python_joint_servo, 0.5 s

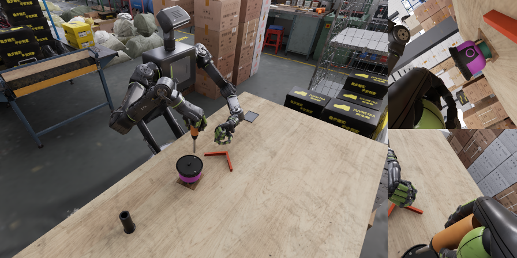R joints 60 57 -23 104 83 -94 0, 478 -298 311, 1 3 -100, 82 58 2, 28, tips 15 24 124, 24 67 126, 6 67 126, -10 43 56, -21 41 51. L joints 45 12 -55 76 -66 37 23, 539 -148 140, 69 -70 -14, 71 70 -2, 0, tips 18 -39 105, 19 -51 107, 7 -45 64, -10 -42 57, -22 -41 52. Torso joints 384. Base. Camera 950 -818 884, -52 57 -64, 74 67 -1
right.servo_j([1.049, 0.991, -0.409, 1.814, 1.440, -1.642, 0.000])
right.gripper.move(0.028)
right.move_thumb(0.015, 0.024, 0.124)
right.move_index(0.024, 0.067, 0.126)
right.move_middle(0.006, 0.067, 0.126)
right.move_ring(-0.010, 0.043, 0.056)
right.move_little(-0.021, 0.041, 0.051)
left.servo_j([0.778, 0.207, -0.963, 1.325, -1.155, 0.648, 0.408])
left.gripper.move(0.000)
left.move_thumb(0.018, -0.039, 0.105)
left.move_index(0.019, -0.051, 0.107)
left.move_middle(0.007, -0.045, 0.064)
left.move_ring(-0.010, -0.042, 0.057)
left.move_little(-0.022, -0.041, 0.052)
torso.move(0.384)
base.move(0.000, 0.000, 0.000)

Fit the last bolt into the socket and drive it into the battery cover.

right.servo_j([0.921, 1.129, -0.286, 1.658, 1.670, -1.667, -0.454])
right.gripper.move(0.013)
right.move_thumb(0.016, 0.045, 0.118)
right.move_index(0.022, 0.055, 0.122)
right.move_middle(0.006, 0.058, 0.122)
right.move_little(-0.021, 0.041, 0.052)
left.servo_j([0.777, 0.208, -0.961, 1.325, -1.154, 0.649, 0.407])
left.move_thumb(0.019, -0.041, 0.104)
left.move_index(0.020, -0.048, 0.105)
left.move_little(-0.021, -0.041, 0.052)
